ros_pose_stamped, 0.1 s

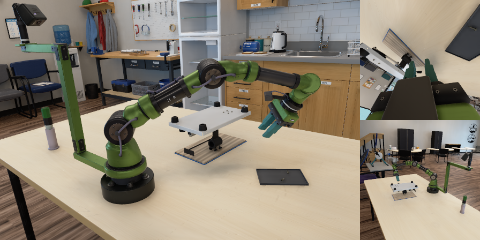R 408 -279 887, -3 59 -81, -54 -69 -48, 26. Camera -481 -666 1258, 71 63 -32, 65 -76 -6
pose: {position: {x: 0.4078, y: -0.2790, z: 0.8871}, orientation: {x: -0.913, y: 0.265, z: 0.102, w: 0.295}}
gripper: {position: 0.0264}

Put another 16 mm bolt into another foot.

pose: {position: {x: 0.3949, y: -0.2999, z: 0.8731}, orientation: {x: -0.952, y: 0.177, z: 0.083, w: 0.236}}
gripper: {position: 0.0284}
